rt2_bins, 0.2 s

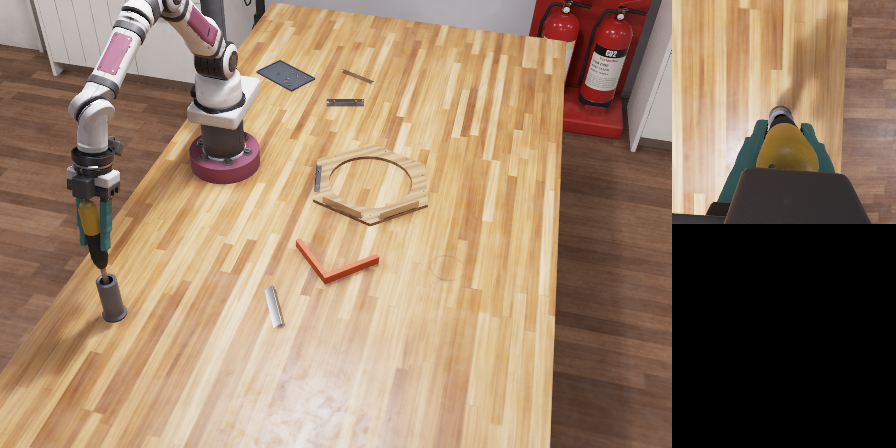R -36 -522 197, -3 -29 -96, -100 7 1, 31. Camera 603 -1361 1107, -17 73 -66, 97 25 2

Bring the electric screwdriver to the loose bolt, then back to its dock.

0 128 128 147 128 128 128 255
